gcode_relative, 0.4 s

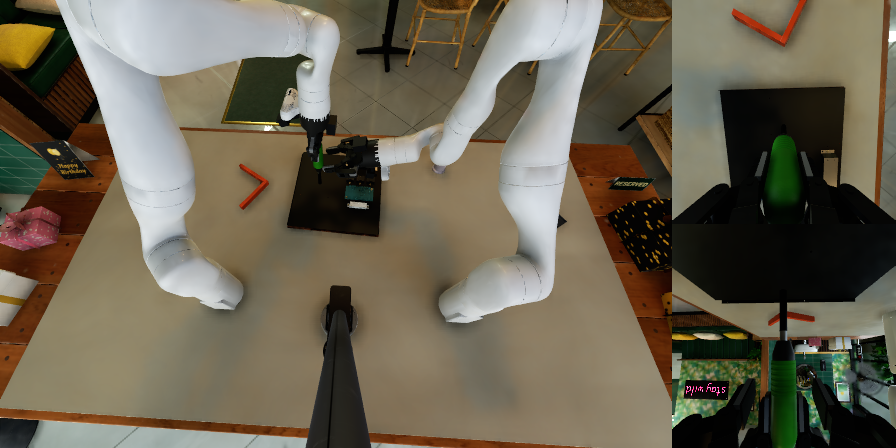R 428 46 175, 8 94 -34, -100 8 0, 60. L 432 88 207, 1 3 -100, 100 -9 1, 31. Camera -98 3 805, 45 2 -89, 5 -100 0

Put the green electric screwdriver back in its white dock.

T1 G91 G1 X2.8 Y22.2 Z-8.2
T2 G91 G1 X0.0 Y0.1 Z0.0 A0.0 B0.0 C0.0 S21.7
